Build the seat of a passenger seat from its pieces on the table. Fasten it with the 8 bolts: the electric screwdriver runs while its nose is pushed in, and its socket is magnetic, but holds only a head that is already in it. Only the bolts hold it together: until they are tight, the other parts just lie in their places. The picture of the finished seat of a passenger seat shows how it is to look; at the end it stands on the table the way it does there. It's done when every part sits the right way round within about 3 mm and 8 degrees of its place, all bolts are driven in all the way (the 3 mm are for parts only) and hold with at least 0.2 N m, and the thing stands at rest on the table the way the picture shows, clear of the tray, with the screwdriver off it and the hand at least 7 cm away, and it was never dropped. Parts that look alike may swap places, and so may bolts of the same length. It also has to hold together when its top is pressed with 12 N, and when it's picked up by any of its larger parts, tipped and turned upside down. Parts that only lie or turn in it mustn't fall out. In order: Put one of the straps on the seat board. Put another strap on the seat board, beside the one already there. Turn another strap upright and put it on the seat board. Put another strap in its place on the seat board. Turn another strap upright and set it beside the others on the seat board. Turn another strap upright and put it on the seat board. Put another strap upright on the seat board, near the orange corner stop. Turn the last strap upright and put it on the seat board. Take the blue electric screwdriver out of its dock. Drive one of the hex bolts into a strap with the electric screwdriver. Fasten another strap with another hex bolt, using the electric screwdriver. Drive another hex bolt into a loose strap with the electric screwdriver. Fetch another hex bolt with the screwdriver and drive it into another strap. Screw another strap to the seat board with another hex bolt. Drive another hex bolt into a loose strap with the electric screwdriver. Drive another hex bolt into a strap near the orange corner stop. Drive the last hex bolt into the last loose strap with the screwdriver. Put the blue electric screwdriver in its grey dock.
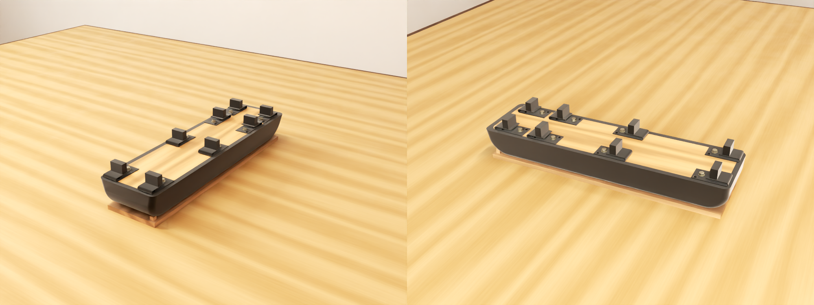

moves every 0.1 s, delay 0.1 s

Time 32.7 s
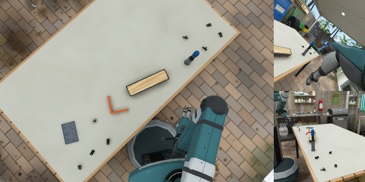C584 R568781242515588544537454581096t515488623i521606624m504606625e576685253

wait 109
Ri499500500m500490500
Ri497500500m500466493
Ri495500500m501445471
Ri495500500m502451457
Rm502472461
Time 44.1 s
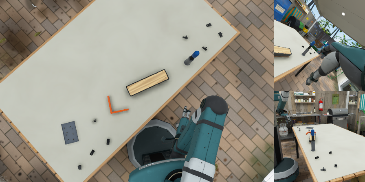C584 R568781242515588544537454581085t515488623i518605624m504571617e576685253

hold
hold
Rm500500495
Rm500500496
